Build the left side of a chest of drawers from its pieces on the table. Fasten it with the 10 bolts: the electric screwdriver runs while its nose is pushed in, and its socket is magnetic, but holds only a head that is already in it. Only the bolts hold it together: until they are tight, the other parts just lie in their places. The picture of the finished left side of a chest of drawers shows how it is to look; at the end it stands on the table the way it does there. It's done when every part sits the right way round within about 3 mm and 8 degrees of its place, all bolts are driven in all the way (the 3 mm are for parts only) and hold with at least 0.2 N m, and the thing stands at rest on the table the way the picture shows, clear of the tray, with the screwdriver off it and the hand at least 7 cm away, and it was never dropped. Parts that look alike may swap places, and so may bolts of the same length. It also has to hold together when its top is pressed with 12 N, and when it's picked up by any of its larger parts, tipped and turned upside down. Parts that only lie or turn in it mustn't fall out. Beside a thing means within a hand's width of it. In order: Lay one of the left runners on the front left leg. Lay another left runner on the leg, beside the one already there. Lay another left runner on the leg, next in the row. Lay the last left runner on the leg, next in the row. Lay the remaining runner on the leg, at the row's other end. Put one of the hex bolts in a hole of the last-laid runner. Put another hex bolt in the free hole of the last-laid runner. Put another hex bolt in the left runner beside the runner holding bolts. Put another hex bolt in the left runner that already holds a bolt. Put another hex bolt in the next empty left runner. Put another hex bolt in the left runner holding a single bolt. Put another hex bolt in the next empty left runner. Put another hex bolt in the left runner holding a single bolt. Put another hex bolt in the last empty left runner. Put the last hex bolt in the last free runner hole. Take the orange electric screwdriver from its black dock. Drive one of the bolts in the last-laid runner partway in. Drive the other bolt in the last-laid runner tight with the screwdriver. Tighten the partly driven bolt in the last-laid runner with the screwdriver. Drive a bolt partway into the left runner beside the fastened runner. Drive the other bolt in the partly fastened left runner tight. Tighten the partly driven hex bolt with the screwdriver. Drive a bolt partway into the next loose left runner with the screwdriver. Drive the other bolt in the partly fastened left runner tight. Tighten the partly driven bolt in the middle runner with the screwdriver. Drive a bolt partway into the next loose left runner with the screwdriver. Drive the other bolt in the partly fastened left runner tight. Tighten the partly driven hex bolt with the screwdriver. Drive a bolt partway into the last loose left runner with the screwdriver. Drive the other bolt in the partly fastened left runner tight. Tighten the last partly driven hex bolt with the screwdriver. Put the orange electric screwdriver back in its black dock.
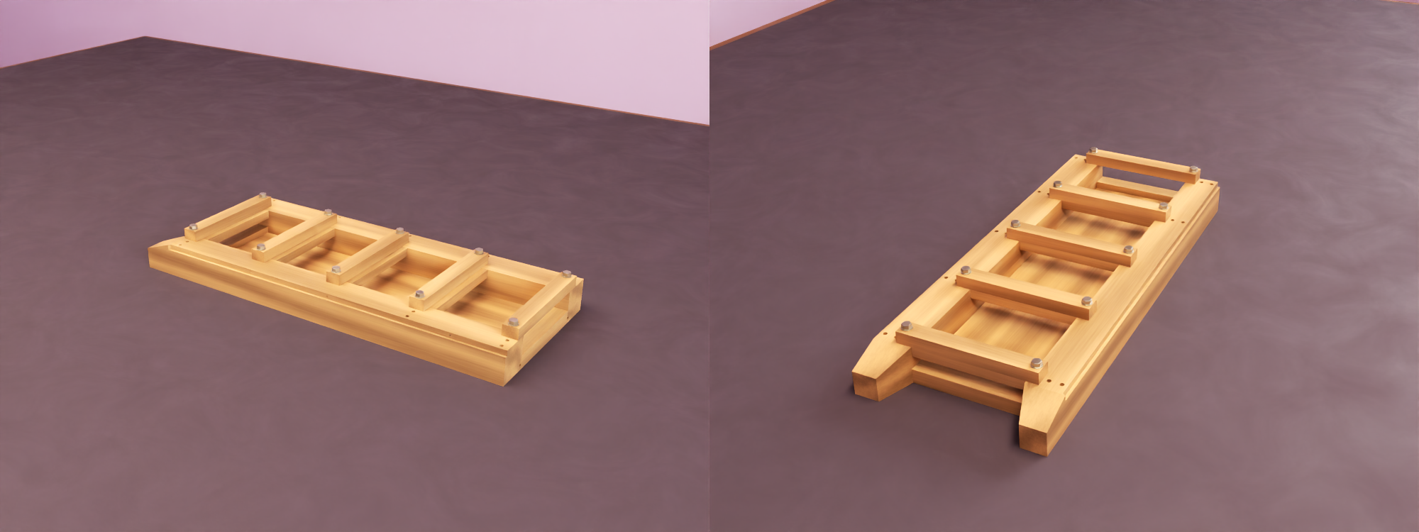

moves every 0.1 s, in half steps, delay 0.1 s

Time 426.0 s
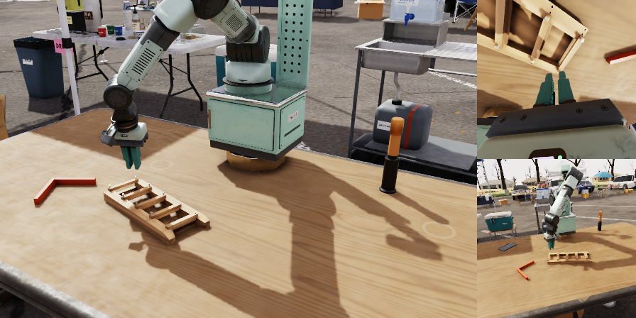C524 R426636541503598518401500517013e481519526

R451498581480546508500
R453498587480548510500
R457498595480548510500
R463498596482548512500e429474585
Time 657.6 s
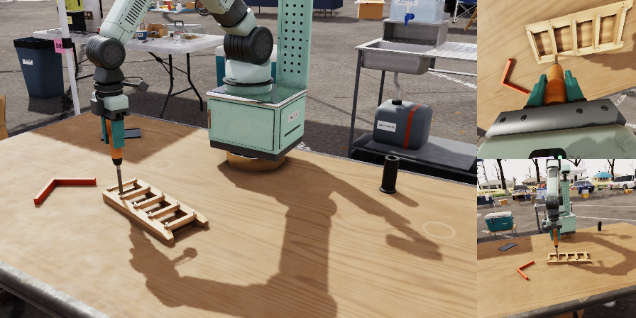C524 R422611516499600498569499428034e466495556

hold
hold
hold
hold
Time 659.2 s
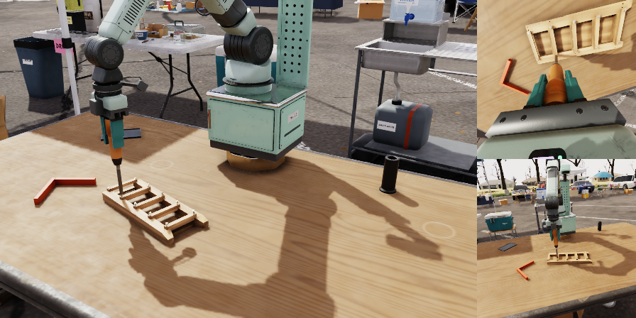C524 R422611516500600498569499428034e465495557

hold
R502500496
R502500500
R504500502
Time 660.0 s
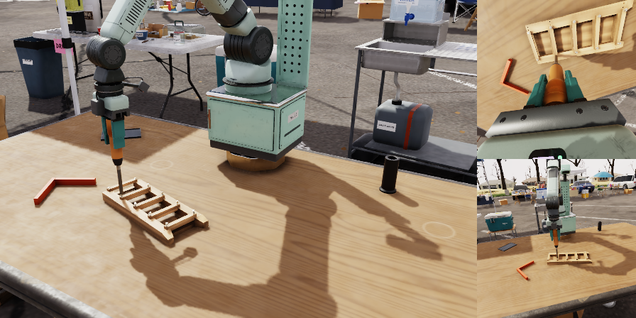C524 R422611516499600498569499428034e466495556

R498500500
R498502498
hold
hold
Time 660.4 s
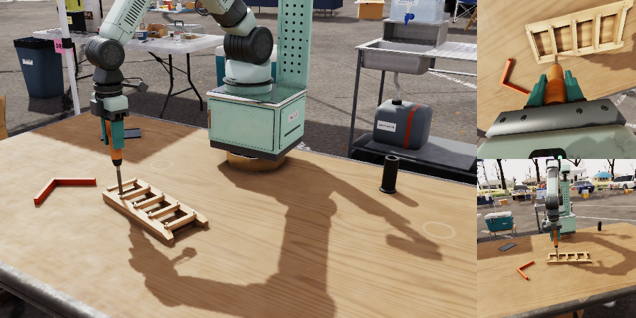C524 R422612516499600498569499428034e465495556

hold
hold
hold
hold
R500502500
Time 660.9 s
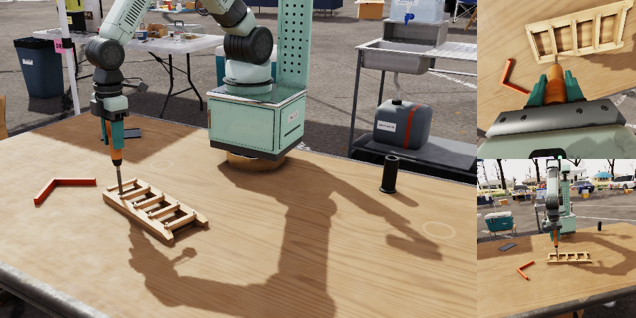C524 R422612516499600498569499428034e465495556

R500504500
R500506500
R500508500
hold
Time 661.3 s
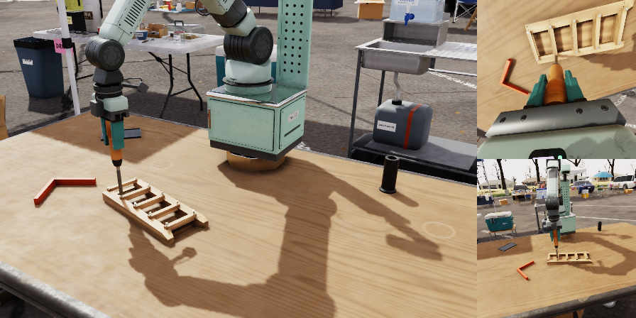C524 R422612516499600498569499428034e465495556

R500506500
R500508500
hold
hold
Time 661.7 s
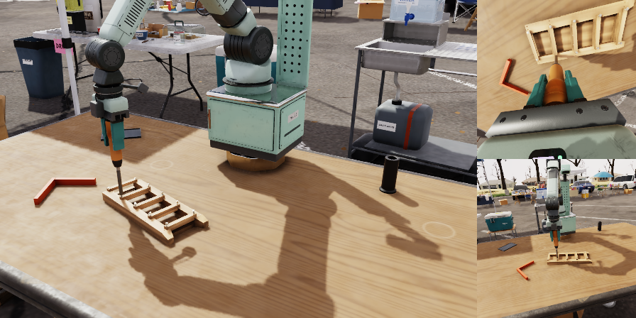C524 R422612516499600498569499428034e465495556

R500508500
hold
R500508500
hold
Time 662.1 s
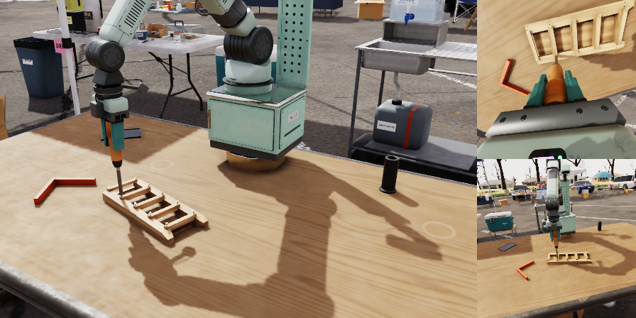C524 R422613516499600498569499428034e465496556

R500508500
hold
R500510500
hold
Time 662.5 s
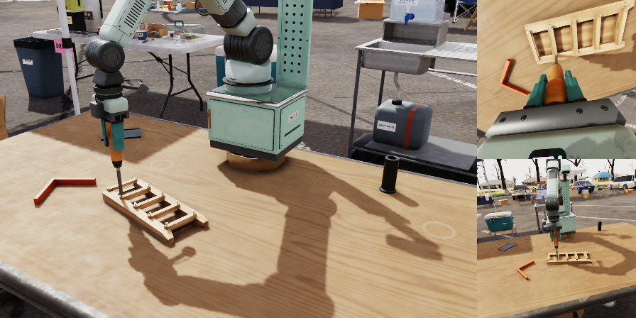C524 R422613516499600498569499428034e465496556

hold
hold
hold
hold
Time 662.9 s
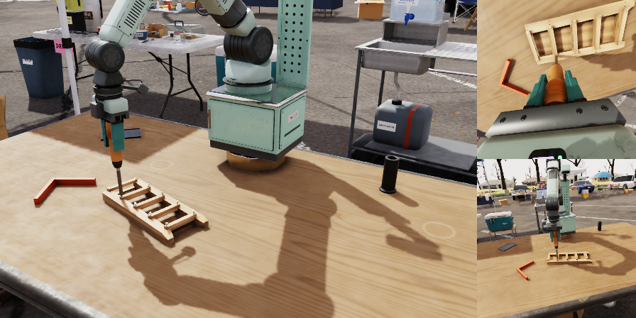C524 R422613516499600498569499428034e465496556

hold
hold
hold
hold
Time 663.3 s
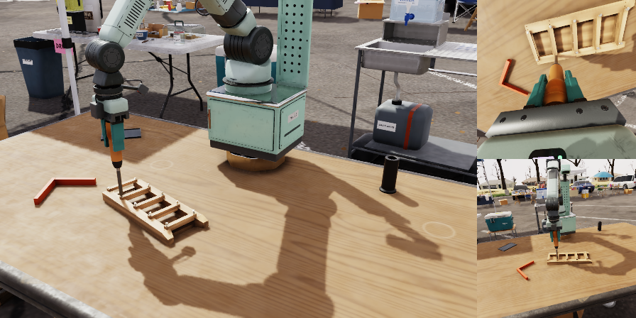C524 R422613516499600498569499428034e465496555

R500508500
hold
hold
hold
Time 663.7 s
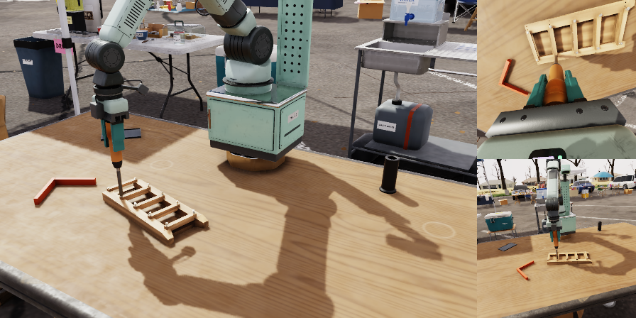C524 R422613516499600498569499428034e464496555

R506504504496500504500
R512498510490500510500
R520498518484500516500
R528504524478500522500
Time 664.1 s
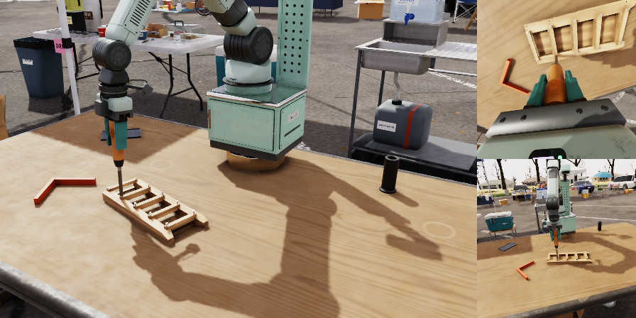C524 R423612518494600494569499428034e466494557

R532508530476500526500
R532510530474500526500
R530512530476500524500
R530514530480500522500
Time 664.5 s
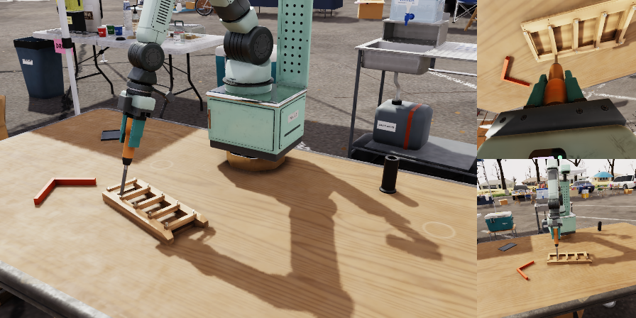C524 R430614524474593474569499428034e471487565

R522510522488500514500
R514500514494500504500
R508488506502500498500
R504474504506500494500
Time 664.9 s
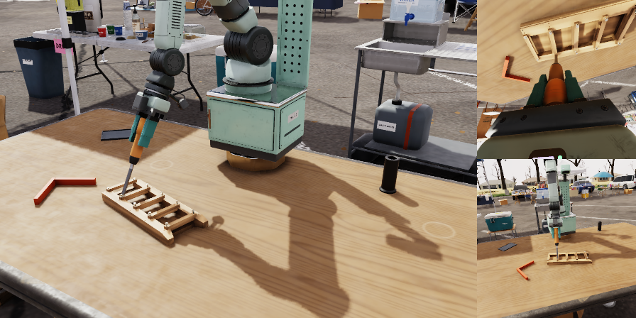C524 R434615528467588466570499428034e469486568

R502470502512500488500
R502472502520500480500
R502480502524500476500
R502486500524500474500
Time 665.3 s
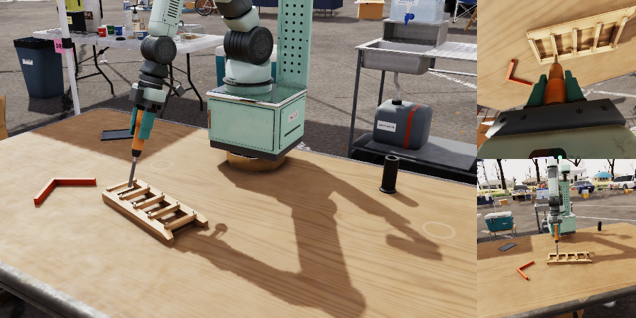C524 R435609529477595477570499428034e475482570

R502490500524500476500
R500492500522500478500
R500498500518500482500
R500504500512500486500
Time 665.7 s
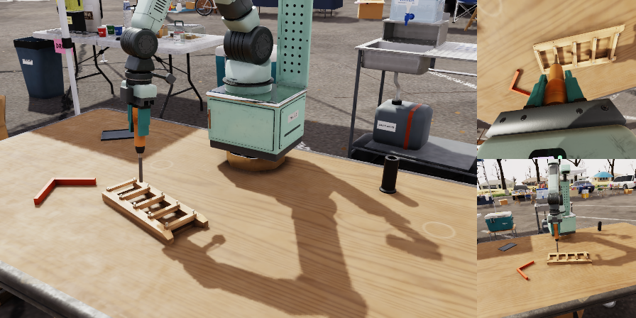C524 R435608529494600494569499428034e476484566

R500504500506500494500
R500502500502500498500
hold
hold
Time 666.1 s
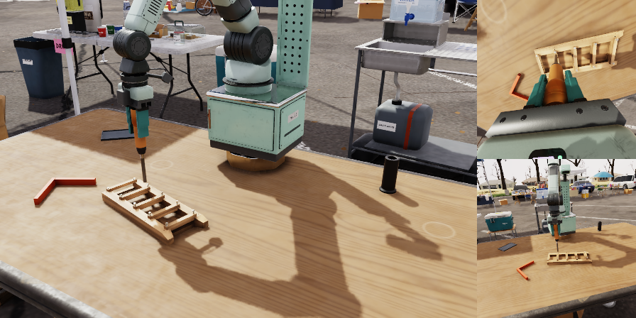C524 R435609529499600498569499428034e474486564

hold
Re492500508
hold
hold
hold
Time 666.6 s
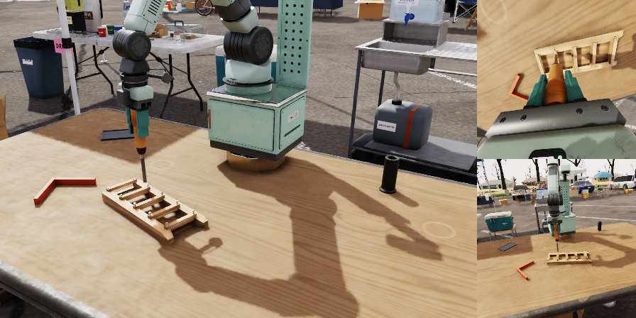C524 R435609529499600498569499428034e473486565

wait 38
R500500502
R504502506
R506504510
R506504508
R506502506
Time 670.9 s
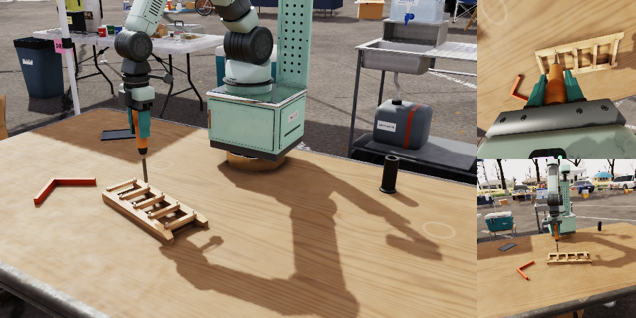C524 R436610530499600498569499428034e473486565

hold
R500500500
hold
hold
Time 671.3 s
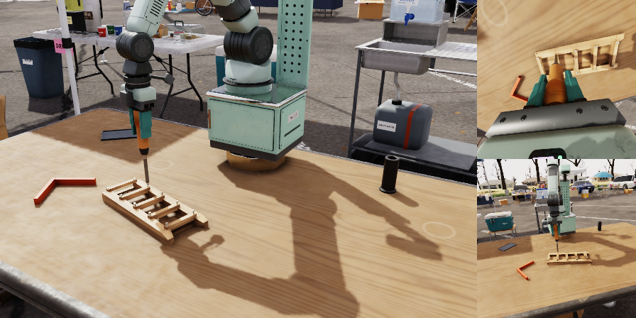C524 R436610531499600498569499428034e473486565

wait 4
R500500500
R500502500
R500504500
R500504500
hold
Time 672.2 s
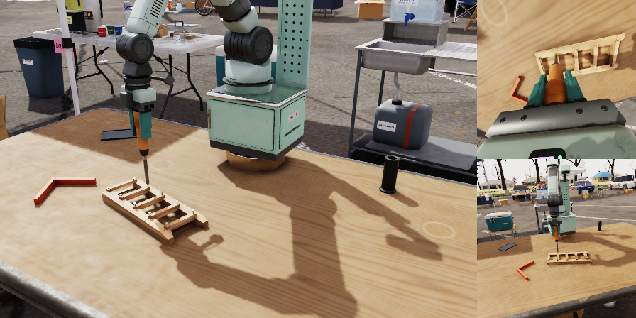C524 R436611531499600498569499428034e472486565

hold
hold
hold
hold
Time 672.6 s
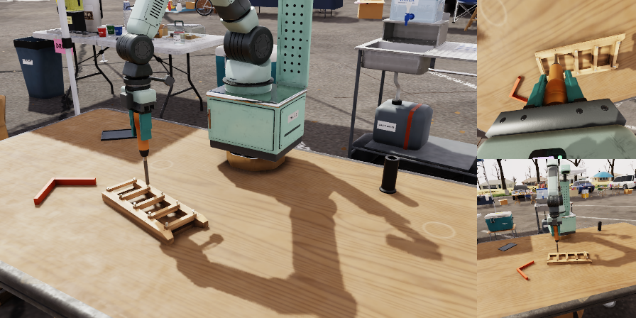C524 R436611531499600498569499428034e472486565

hold
hold
R500500500
R500502500
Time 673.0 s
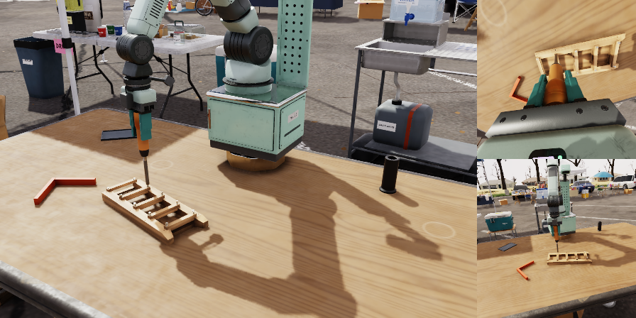C524 R436611531499600498569499428034e472486565

hold
R500500500
R500502500
R502502500
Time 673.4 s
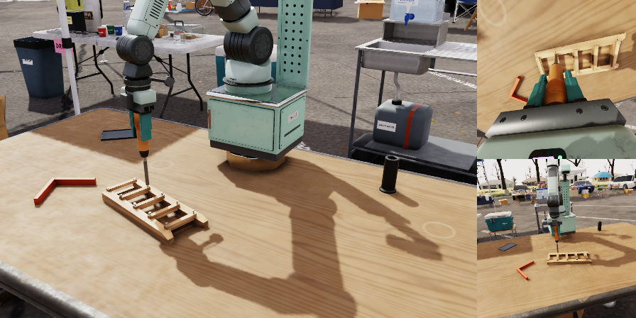C524 R436612530499600498569499428034e472486564

hold
R502500502
hold
R498502502
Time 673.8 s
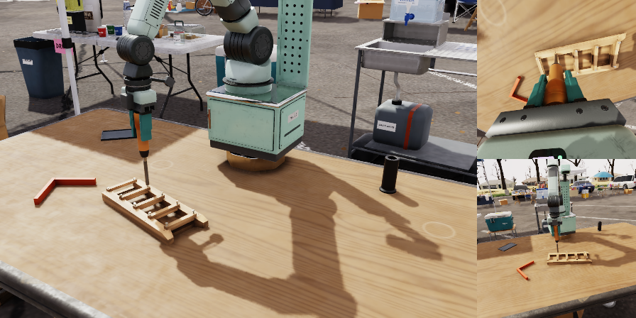C524 R436612530498600498569499428034e472486564

hold
R498500500
R496500500
R498500498
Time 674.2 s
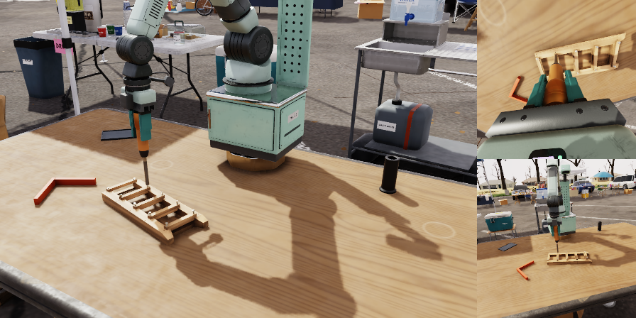C524 R436612530499600497569499428034e472486565

R500500496
hold
R502500498
R504502500
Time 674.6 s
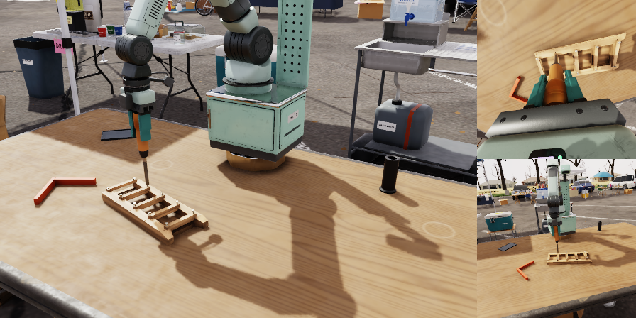C524 R436612530499600498569500428034e472487564

R504500502
R502500502
R500500504
R498500502
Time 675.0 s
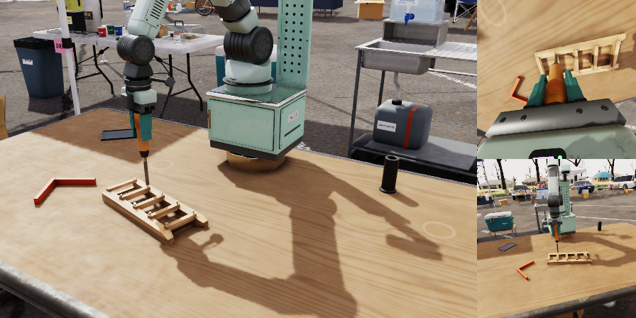C524 R436612530498600498569500428034e472486564

hold
R498502500
hold
R500500500
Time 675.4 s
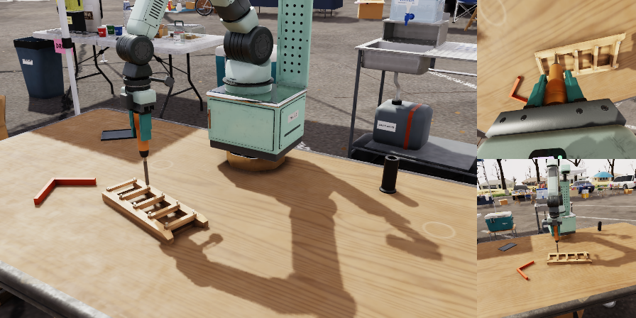C524 R436612530499600498569499428034e472486564

hold
hold
hold
hold
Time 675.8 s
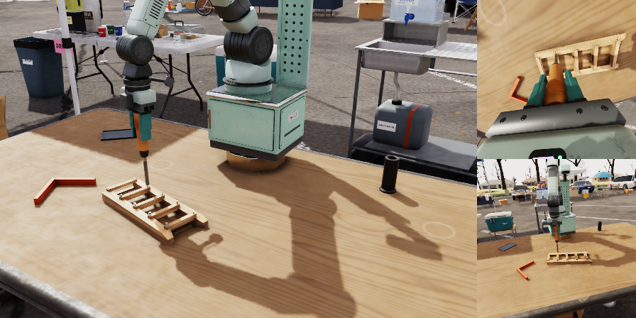C524 R436612530499600498569499428034e472486564

hold
R500502500
R500504500
R500506500
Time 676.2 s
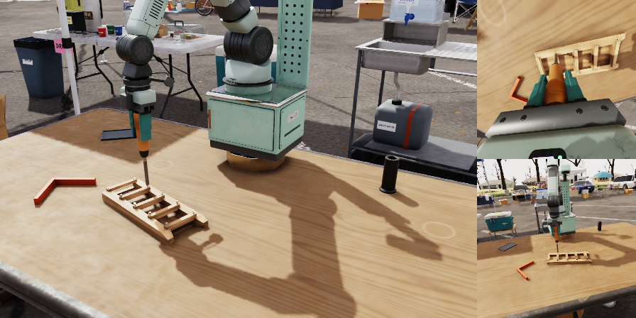C524 R436612530499600498569499428034e472486564

R500508500
hold
R500506500
R500506500
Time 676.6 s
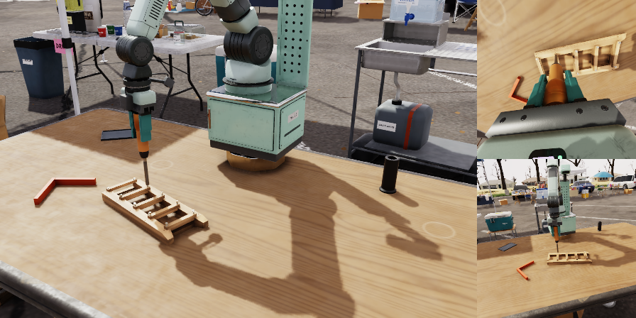C524 R436612530499600498569499428034e471487564

R500508500
hold
hold
R500508500
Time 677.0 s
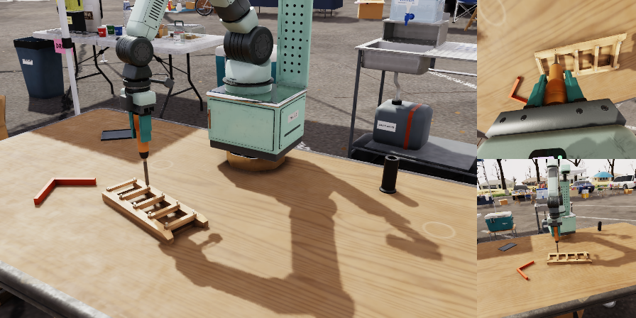C524 R436612530499600498569499428034e471487564

hold
hold
hold
R500508500
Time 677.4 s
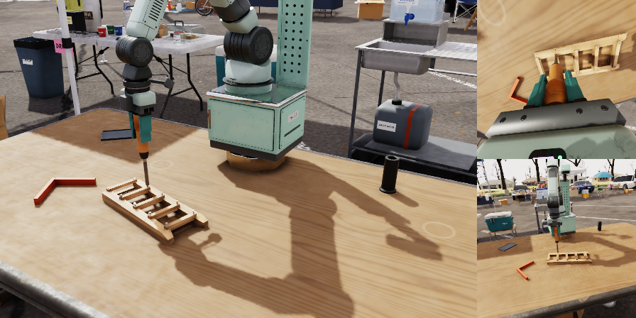C524 R436613530499600498569499428034e471487564

hold
hold
hold
R500508500
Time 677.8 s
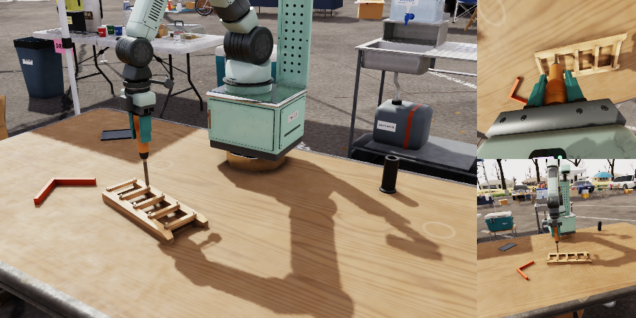C524 R436613530499600498569499428034e471487564

hold
hold
R502508500
hold
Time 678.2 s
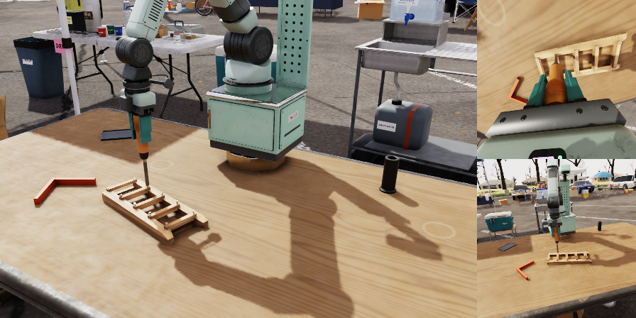C524 R436613530499600498569499428034e471487563

hold
R500508502
hold
hold
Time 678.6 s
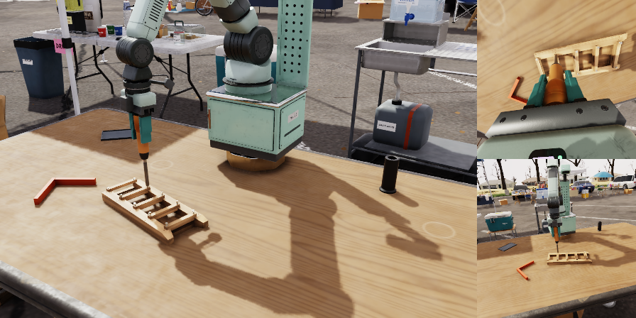C524 R436613530499600498570499428034e471487563

hold
hold
hold
R500508500
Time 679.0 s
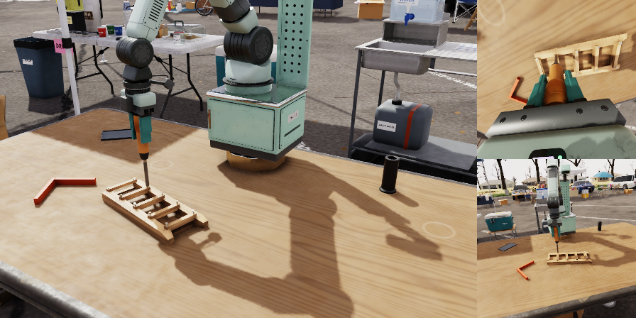C524 R436613530499600498569499428034e471487564

hold
hold
hold
R500508500
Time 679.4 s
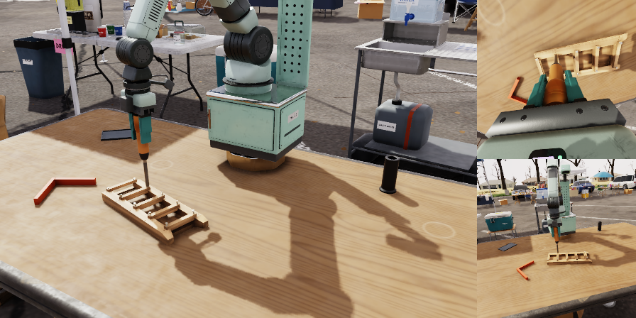C524 R436613530499600498569499428034e471487563

hold
hold
hold
R500508500
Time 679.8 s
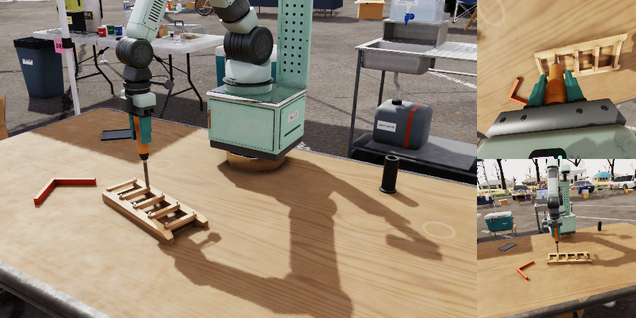C524 R436614530499600498569499428034e471488563

hold
hold
hold
R500508500
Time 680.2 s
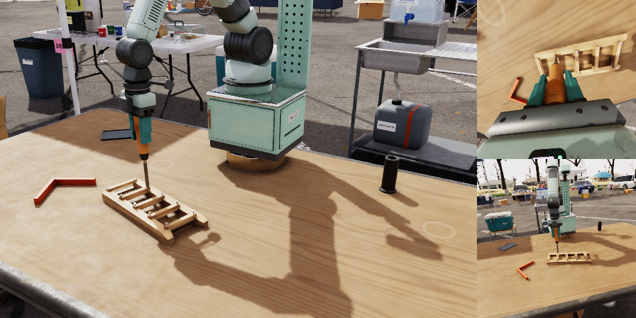C524 R436614530499600498569499428034e470488563

hold
hold
hold
R500508502
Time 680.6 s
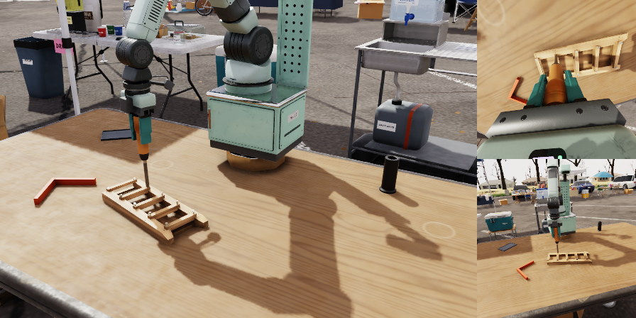C524 R436614530499600498570499428034e470488563

hold
hold
R500508500
hold
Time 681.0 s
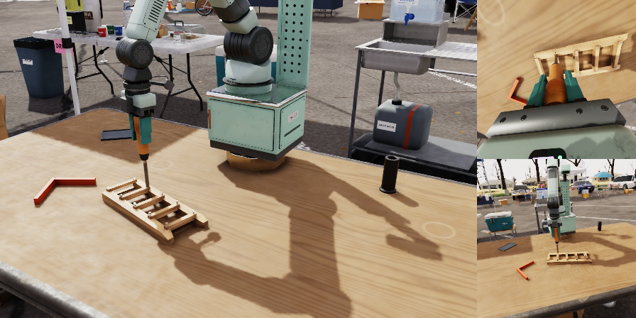C524 R436614530499600498569499428034e470488563

hold
hold
hold
hold
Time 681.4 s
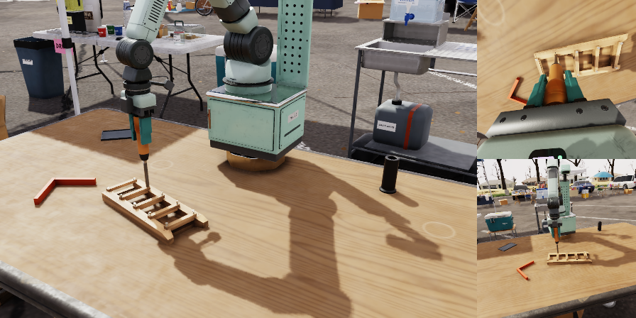C524 R436614530499600498570499429034e470488563

hold
hold
hold
hold
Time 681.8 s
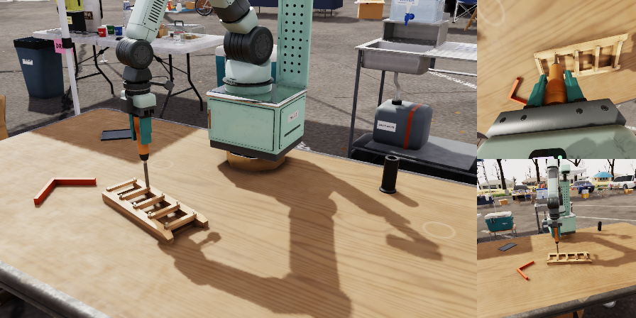C524 R436614530499600498570499428034e470488563

hold
hold
hold
hold
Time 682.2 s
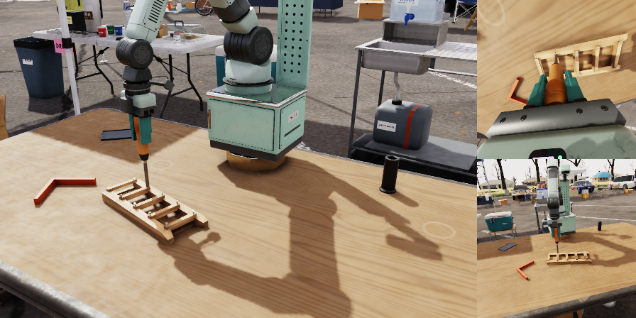C524 R436614530499600498570499428034e470488563

hold
hold
hold
hold
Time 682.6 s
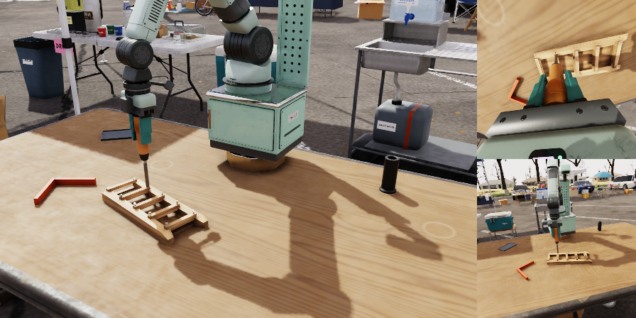C524 R436614530499600498570499428034e470488563

hold
hold
hold
R500506500502500500500
